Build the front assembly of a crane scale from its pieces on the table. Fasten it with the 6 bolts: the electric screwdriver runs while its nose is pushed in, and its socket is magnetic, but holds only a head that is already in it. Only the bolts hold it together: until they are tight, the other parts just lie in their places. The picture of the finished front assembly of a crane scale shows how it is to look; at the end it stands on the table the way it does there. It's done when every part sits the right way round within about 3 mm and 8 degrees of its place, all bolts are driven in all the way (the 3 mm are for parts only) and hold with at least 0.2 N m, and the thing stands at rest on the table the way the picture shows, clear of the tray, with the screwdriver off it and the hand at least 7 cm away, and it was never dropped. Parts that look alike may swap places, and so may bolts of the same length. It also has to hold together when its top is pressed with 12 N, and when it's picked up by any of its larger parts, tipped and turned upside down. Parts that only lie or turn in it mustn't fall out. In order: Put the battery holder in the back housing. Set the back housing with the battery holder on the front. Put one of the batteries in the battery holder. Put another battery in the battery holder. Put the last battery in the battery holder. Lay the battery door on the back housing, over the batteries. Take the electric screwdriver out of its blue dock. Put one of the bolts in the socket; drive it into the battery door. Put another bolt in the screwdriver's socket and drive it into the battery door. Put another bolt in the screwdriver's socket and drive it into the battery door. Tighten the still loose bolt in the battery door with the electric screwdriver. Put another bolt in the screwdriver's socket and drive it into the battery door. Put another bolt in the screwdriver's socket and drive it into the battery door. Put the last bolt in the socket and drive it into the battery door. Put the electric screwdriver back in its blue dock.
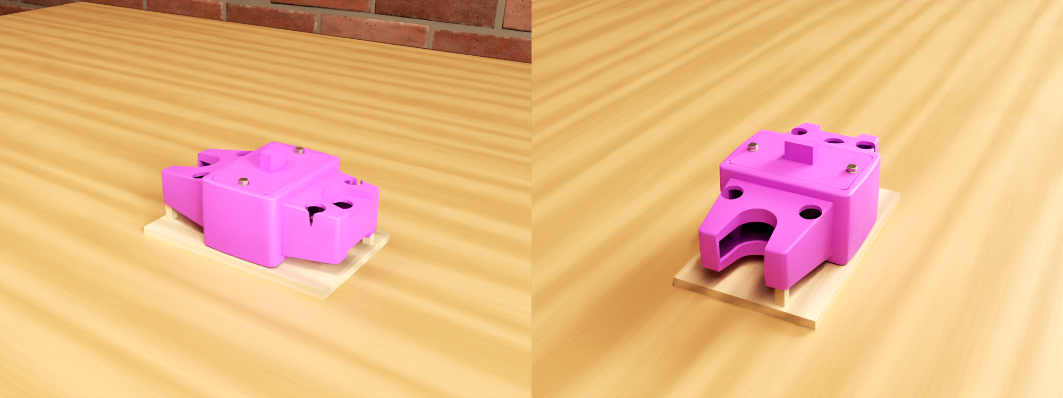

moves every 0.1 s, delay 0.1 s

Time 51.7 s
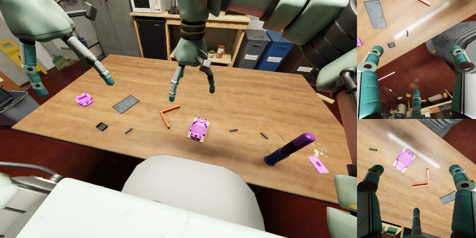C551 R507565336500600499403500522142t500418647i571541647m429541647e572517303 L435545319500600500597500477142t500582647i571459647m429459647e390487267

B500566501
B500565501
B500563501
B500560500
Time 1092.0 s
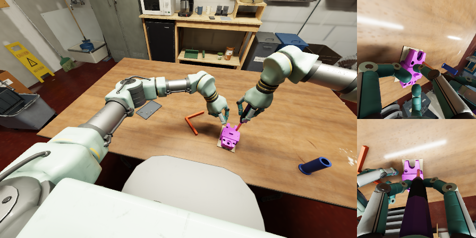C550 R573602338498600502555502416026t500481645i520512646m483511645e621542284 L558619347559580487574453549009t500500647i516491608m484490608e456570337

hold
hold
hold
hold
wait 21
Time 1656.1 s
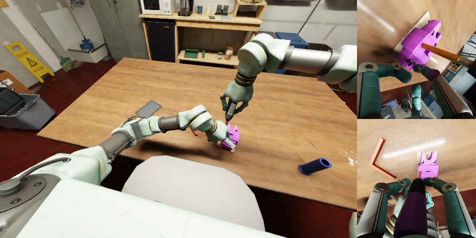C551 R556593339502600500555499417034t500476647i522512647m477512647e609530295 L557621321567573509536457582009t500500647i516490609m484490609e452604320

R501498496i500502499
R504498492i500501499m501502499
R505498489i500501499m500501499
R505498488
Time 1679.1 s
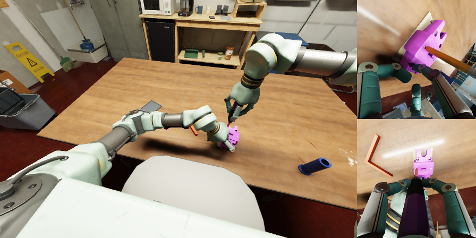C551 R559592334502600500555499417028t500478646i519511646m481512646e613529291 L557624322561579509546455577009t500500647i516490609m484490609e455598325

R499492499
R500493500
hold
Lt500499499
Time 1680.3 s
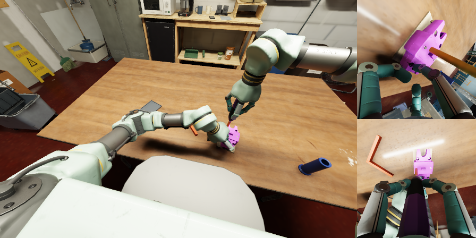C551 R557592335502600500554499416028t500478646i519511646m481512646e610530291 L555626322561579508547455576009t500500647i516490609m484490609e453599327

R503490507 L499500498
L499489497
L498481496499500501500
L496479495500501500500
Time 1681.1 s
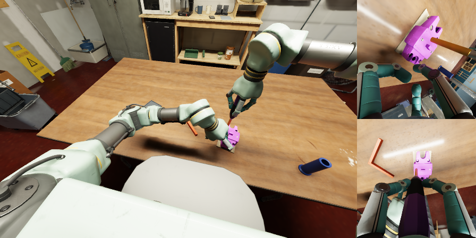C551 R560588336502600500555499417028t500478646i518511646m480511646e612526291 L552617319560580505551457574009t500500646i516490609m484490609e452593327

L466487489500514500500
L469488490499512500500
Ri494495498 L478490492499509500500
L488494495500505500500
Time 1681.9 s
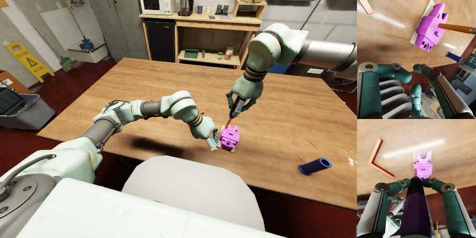C551 R558589337502600500554499416029t500477646i519511646m480511646e610528290 L536613315560579492566457561009t500500646i516490609m484490609e436590332

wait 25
Ri494495497m509494496
hold
hold
Rm508493496
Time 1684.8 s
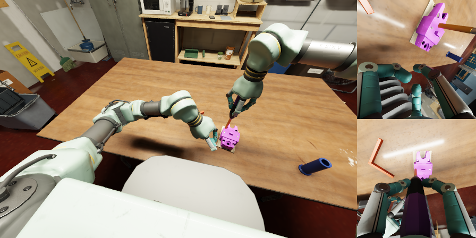C551 R558589337502600500554499416028t500477646i519510646m481512646e610528290 L536613315560579491566457562009t500500646i516490609m484490609e436590332

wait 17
Ri494496497
hold
Rt500509497
hold
hold
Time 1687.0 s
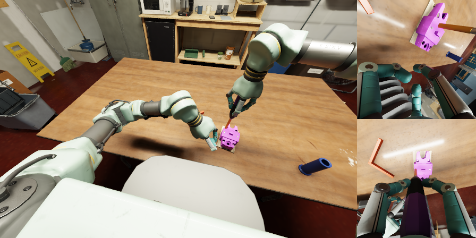C551 R558589337502600500554499416028t500477647i519510646m480512646e610528290 L536613315560579491566457562009t500500646i516490609m484490609e436590332

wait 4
Rm508492496
hold
hold
Rm508493496
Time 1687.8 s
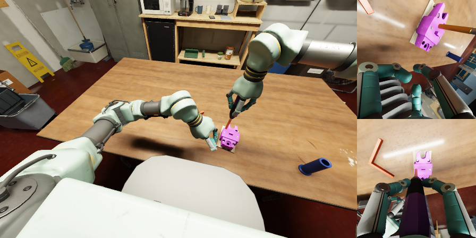C551 R558589337502600500554499416028t500478647i519511646m480511646e610528290 L536613315560579491566457562009t500500646i516490609m484490609e436590332

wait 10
R499496499t499515493i486491492m515489492
R499492499t499524487i474484483m527482482
R501487497t499530482i469481476m533479475
R507482494
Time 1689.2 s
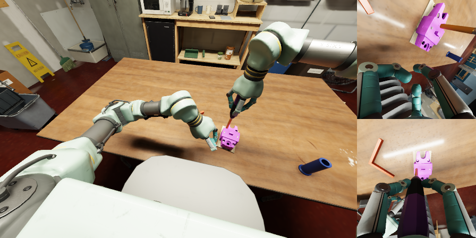C551 R558588337502600500554499416027t500478646i517510645m481511646e610528290 L536613315560579491566457562009t500500646i516490609m484490609e436590332

R515481488i470481477
R525483483t499529483i471481478
R532486478t499529483
R538491475t499529483
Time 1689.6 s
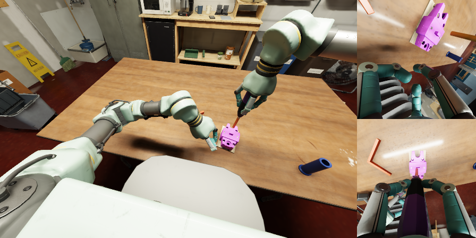C551 R564583333502600500554499416026t500479646i517510645m481511646e614524285 L536613315560579491566457561009t500500646i516490609m484490609e436590332

R537494475t499529483
R531497480t499529483
R520498486t499529483
Rt499529483
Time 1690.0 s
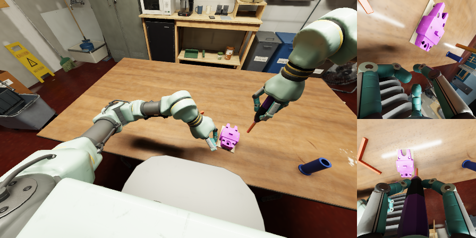C551 R579579324502600501556500417026t500479646i517510645m481511646e626522274 L538612314560579493565457563009t500500646i516490609m484490609e438589329

R502498497t499529483
Rt499529483i471480478
Rt499529483m532478475
Rt499529483
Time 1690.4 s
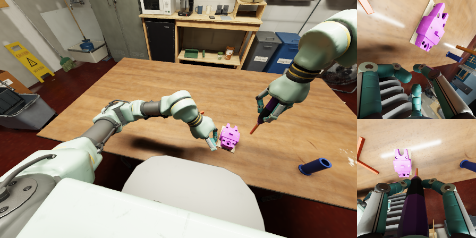C551 R581580323502600500556499417026t500479646i517510645m481511646e628523271 L538612314560579493565457563009t500500646i516490609m484490609e438589329

Rt499529483
Rt499529483
Rt499529483
Rt499529483
Rt499529483
Rt499529483
Rt499529483i472480479
Rt499529483
Rt499529483
Rt499529483
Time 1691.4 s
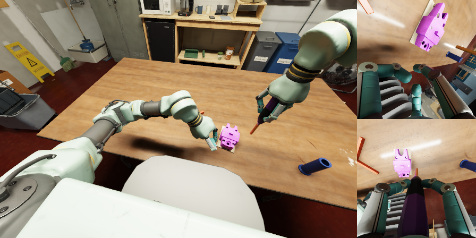C551 R581580323502600500556499417026t500479646i517510645m482511646e628523271 L538612314560579493565457563009t500500646i516490609m484490609e438589329

Rt499529483
Rt499529483
Rt499529483
Rt499529482
Rt499529482
Rt499529482
Rt499529483
Rt499529483
Rt499529483
Rt499529483
Rt499529483
Rt499529483
Rt499529483i472481480
Rt499529483
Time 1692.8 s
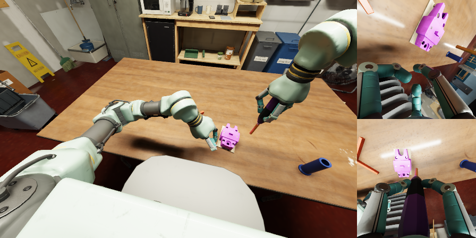C551 R581580323502600500556499417026t500479646i517510645m482511646e628523271 L538612314560579493565457563009t500500646i516490609m484490609e438589329

Rt499529483
Rt499529483
Rt499529483
Rt499529483
Rt499529483m532477474
Rt499529483
Rt499529483
Rt499529483i473480480
Rt499529483
Rt499529483
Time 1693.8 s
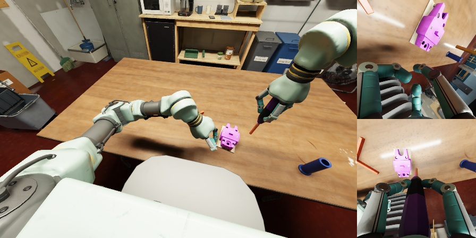C551 R581580323502600500556499417026t500479646i517510645m482511646e628523271 L538612314560579493565457563009t500500646i516490609m484490609e438589329

Rt499529483
Rt499529482i472481480m531477474
Rt499529482
Rt499529482
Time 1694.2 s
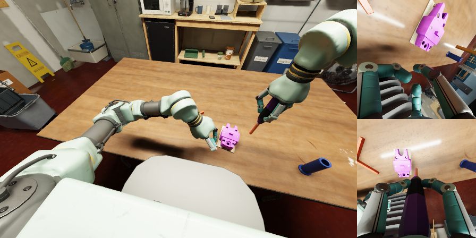C551 R581580323502600500556499417026t500479646i518510645m482511646e628523271 L538612314560579493565457563009t500500646i516490609m484490609e438589329

Rt499529482
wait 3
Rt499529483
Rt499529483
Rt499529483
Rt499529483
Rt499529483
Rt499529483
Rt499529483
Rt499529483
Rt499529483i473482481
Rt499529483
Rt499529483
Rt499529483m531476474
Rt499529483
Rt499529483
Rt499529483
Rt499529483
Rt499529483
Rt499529483
Rt499529483
Rt499529483
Rt499529483m530476474
Rt499529483
Rt499529483
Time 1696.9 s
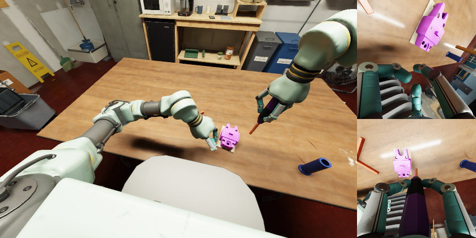C551 R581580323502600500556499417026t500479646i518510645m482511646e628523271 L538612314560579493565457563009t500500646i516490609m484490609e438589329

Rt499529483
Rt499529483
Rt499529483
Rt499529483
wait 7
Rt499529483
Rt499529483
Rt499529483
Rt499529483i474482482
Rt499529483
Rt499529483
Rt499529483
Rt499529483
Rt499529483
Rt499529483
Rt499529483m530476474
Rt499529483
Rt499529483
Rt499529483
Rt499529483
Rt499529483
Rt499529483
Rt499529483
Rt499529483
Rt499529483
Rt499529483
Rt499529483
Rt499529483
Rt499529483
Rt499529482
Rt499529482
Rt499529483
Rt499529483
Rt499529482
Rt499529482i475482482
Rt499529482
hold
Rt499529483
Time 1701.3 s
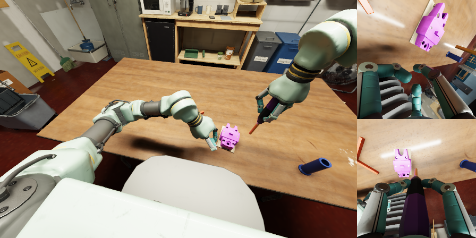C551 R581580323502600500556499417026t500478646i518510645m482511646e628523271 L538612314560579493565457563009t500500646i516490609m484490609e438589329

Rt499529483m530475474
hold
hold
Rm530476474
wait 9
Rt499530483i475482483
Rt499530483
Rt499530482
Rt499530482
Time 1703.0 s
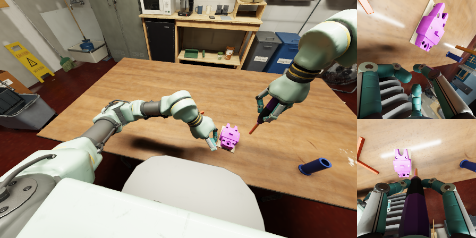C551 R581580323502600500556499417026t500478646i518510645m482511646e628523271 L538612314560579493565457563009t500500646i516490609m484490609e438589329

Rt499530482
Rt499530482
Rt499530482
Rt499530482
Rt499530482
Rt499530482
Rt499530482
Rt499530482
Rt499530482
Rt499530482
Rt499530482
Rt499530483i475481483
Rt499530483
Rt499530482
Rt499530482
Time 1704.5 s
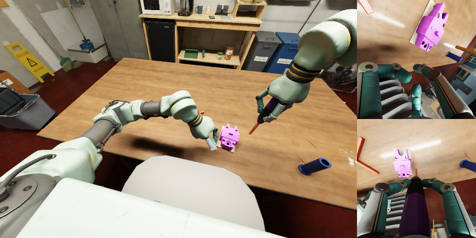C551 R581580323502600500556499417026t500478646i518509646m482511646e628523271 L538612314560579493565457563009t500500646i516490609m484490609e438589329

Rt499530482
Rt499530482
Rt499530482
Rt499530482
Rt499530482
Rt499530482
Rt499530482
Rt499530482
Rt499530482
Rt499530482
Rt499530482
Rt499530482
Rt499530482
Rt499530482
Rt499530482
Rt499530482
Rt499530482
Rt499530482m529475474
Rt499530482
Rt499530482
Rt499530483m529475475
Rt499530483
Rt499530483
Rt499530482
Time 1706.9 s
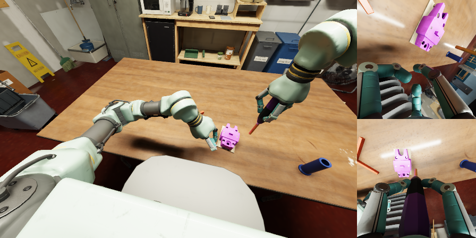C551 R581580323502600500556499417026t500478646i518509646m482510646e628523271 L538612314560579493565457563009t500500646i516490609m484490609e438589329

Rt499530482
Rt499530482
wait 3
Rt499530482
Rt499530482
Rt499530482
Rt499530482
Rt499530482
Rt499530482
Rt499530482
Rt499530482
Rt499530482
Rt499530482i476481482
Rt499530482
Rt499530482
Rt499530482
Rt499530482
Rt499530482
Rt499530482
Rt499530482
Rt499530482
Rt499530482
Rt499530482
Rt499530482
Rt499530482
Rt499530482m529476475
Rt499530482
Rt499530482
Rt499530482
Rt499530482
Rt499530482
Rt499530482
Rt499530482
Rt499530482
Rt499530482
Rt499530482
Rt499530482
Rt499530482
Rt499530482
Rt499530482
Rt499530482i476481483
Rt499530482
Rt499530482
Rt499530482
Rt499530482
Rt499530482
Rt499530482
Rt499530482
Rt499530482
Rt499530482
Rt499530482
Rt499530482
Rt499530482
Rt499530482
Rt499530482
Rt499530482
Rt499530482
Rt499530482
Rt499530482m529475476
Rt499530482
Rt499530482
Rt499530482
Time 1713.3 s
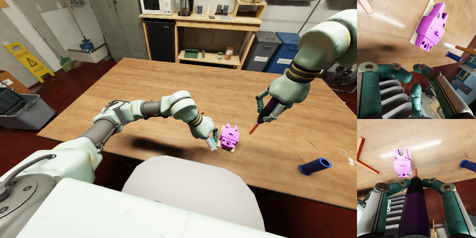C551 R581580323502600500556499417026t500478646i518509646m482510646e628523271 L538612314560579493565457563009t500500646i516490609m484490609e438589329

Rt499530482
Rt499530482
Rt499530482
Rt499530482
Rt499530482
Rt499530482
Rt499530482
Rt499530482
Rt499530482
Rt499530482
Rt499530482
Rt499530482
Rt499530482
Rt499530482
Rt499530482
Rt499530482
Rt499530482
Rt499530482
Rt499530482
Rt499530482
Rt499530482
Rt499530482
Rt499530482
Rt499530482
Rt499530482
Rt499530482
Rt499530482
Rt499530482
Rt499530482
Rt499530482
Rt499530482
Rt499530482
Rt499530482
Rt499530482
Rt499530482
Rt499530482
Rt499530482
Rt499530482
Rt499531482
Rt499531482
Rt499530482
Rt499530482m528475476
Rt499530481
Rt499531481i477481483
Rt499531481
Rt499531482
Rt499531482
Rt499531482
Rt499531482
Rt499531482
Rt499531482
Rt499531482
Rt499531482
Rt499531482
Rt499531482
Rt499531482
Rt499531482
Rt499531482
Rt499531482
Rt499531482
Rt499531482
Rt499531482m528476477
Rt499531482
Rt499531482
Rt499531482
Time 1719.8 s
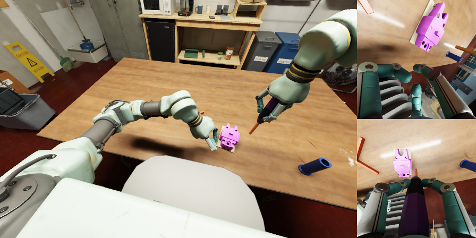C551 R581580323502600500556499417026t500478646i518509646m481510646e628523271 L538612314560579493565457563009t500500646i516490609m484490609e438589329

Rt499531482
Rt499531482
Rt499531482
Rt499531482
Rt499531482
Rt499531482
Rt499531482
Rt499531482
Rt499531482
Rt499531482
Rt499531482
Rt499531482
Rt499531482
Rt499531482
Rt499531482
Rt499531482
Rt499531482
Rt499531481
Rt499531481
Rt499531482
Rt499531482
Rt499531482
Rt499531481
Rt499531481
Rt499531481
Rt499531482
Rt499531482
Rt499531481
Rt499531481
Rt499531481
Rt499531481
Rt499531481
Rt499531481
Rt499531481
Rt499531481
Rt499531481
Rt499531481
Rt499531481
Rt499531481
Rt499531481
Rt499531481
Rt499531481
Rt499531481
Rt499531481
Rt499531481
Rt499531481
Rt499531481
Rt499531481
Rt499531481
Rt499531481
Rt499531481
Rt499531481
Rt499531481
Rt499531481
Rt499531481
Rt499531481
Rt499531481
Rt499531481
Rt499531481
Rt499531481
Rt499531481
Rt499531481
Rt499531481
Rt499531481
Rt499531481
Rt499531481
Rt499531481i477480483
Rt499531481
Rt499531481
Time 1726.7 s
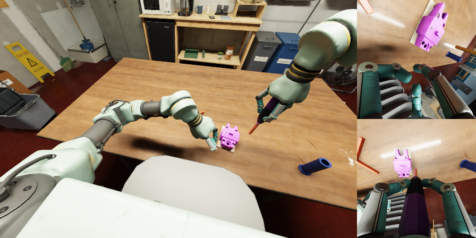C551 R581580323502600500556499417026t500478646i518509646m481510646e628523271 L538612314560579493565457563009t500500646i516490609m484490609e438589329

Rt499531481
Rt499531481
Rt499531481
R499496499t499531481i477481483 L498496500
R500493498t499531481 L497492500
R504489496501500500500t499531481 L493486502501501501500
R510486494t499531481 L486480503502502503500
R517485490t499531481 L476477507504504505500
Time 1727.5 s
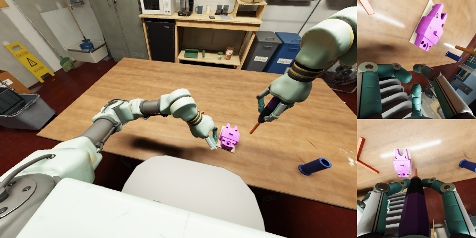C551 R582578323502600500556499417026t500478646i518509646m482510646e628522271 L538610314560580492565457563009t500500646i516490609m484490609e438587330

R523486486t499531481 L465476512505506507500
R529488482t499531481 L456478515506508508500
R535491479t499531481 L449480515506509509500
R538494478501500500500t499531481 L446485514506509510500
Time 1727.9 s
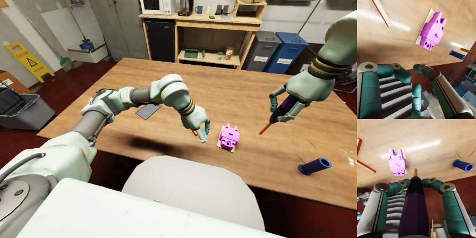C551 R590574319502600501556500417026t500478646i518509646m482510646e632521262 L526602319553585494572459555009t500500646i516490609m484490609e430576333

R539496478t499531481 L445490516506509510500
R538498478501500499500t499531481 L445494517506510510500
R538498478t499531481 L444496518506510510500
R538497477t499531481 L444496518505510510500
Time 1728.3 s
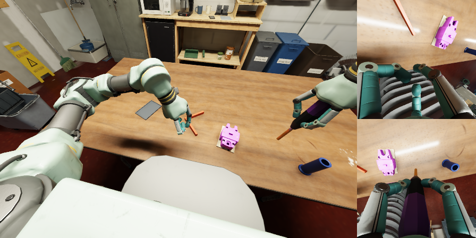C551 R605573311501600502556501417026t500478646i518509646m482510646e639524249 L506598325541591495583465543009t500500646i516490609m484490609e414564331

R540496476501500500500t499531481 L444496518505510511500
R540495476t499531481 L445495518505511511500
R541496477t499531481 L444495518504511511500
R540496477t499531481 L443494518504511511500
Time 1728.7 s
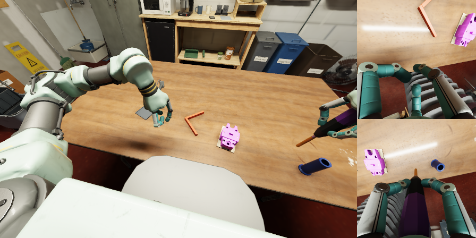C551 R617575302501600504554502416026t500478646i518509646m482510646e639530234 L483599334528596496593474527009t500500646i516490609m484490609e398557328

R538496478500500499500t499531481 L443494519504510510500
R535495479t499531481 L445494519504510510500
R531495482t499531481 L446493518503510510500
R525496486t499531481 L448493516502510510500
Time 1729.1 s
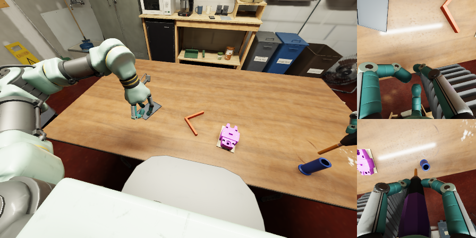C551 R635572295501600504556503417026t500478646i518509646m482510646e644533225 L464595339515599498598485515009t500500646i516490609m484490609e389548317

R518498490t499531481 L452493514502509510500
R510499494501500500500t499531481 L460494512502508508500
R504500497t499531481 L471494509501506506500
R501500499t499531481 L482496505501504504500
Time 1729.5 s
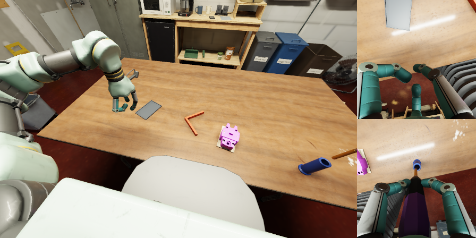C551 R643572291501600504556503417026t500478646i518509646m482510646e645536222 L446593345504600500600496503009t500500646i516490609m484490609e383543311

R499499499500500499500t499531481 L491497502
Rt499531482
Rt499531482
Rt499531481
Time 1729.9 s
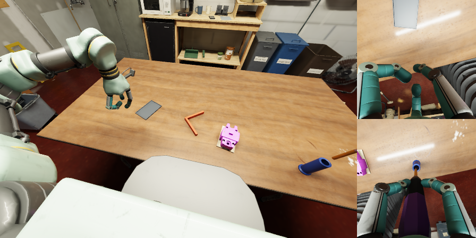C551 R643573291502600505556503417026t500478646i518509646m482510646e645537221 L441592346500600500600500500009t500500646i516490609m484490609e382542309

Rt499531481
Rt499531481
Rt499531481
R499498499t499531481
Rt499531481m528476478
Rt499531481
Rt499531481
Rt499531481
Rt499531481
Rt499531481
Rt499531481
Rt499531481
Rt499531481
Rt499531481
Rt499531481
Rt499531481
Rt499531481
Rt499531481
Rt499531481
Rt499531481
Rt499531481
Rt499531481
Rt499531481
Rt499531481
Rt499531481
Rt499531481
Rt499531481
R499498499t499531481
R500502499t499531481
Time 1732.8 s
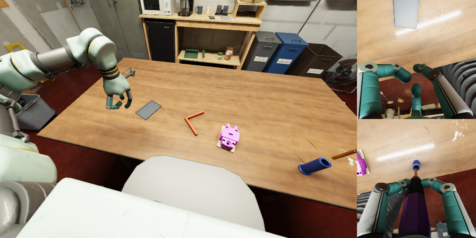C551 R643573291502600505556503417026t500478646i518509646m482510646e645537221 L441592346500600500600500500009t500500646i516490609m484490609e382542309

R500507500499500500500t499531481
R500515500t499531481
R500521500t499531481
R500526499t499531481
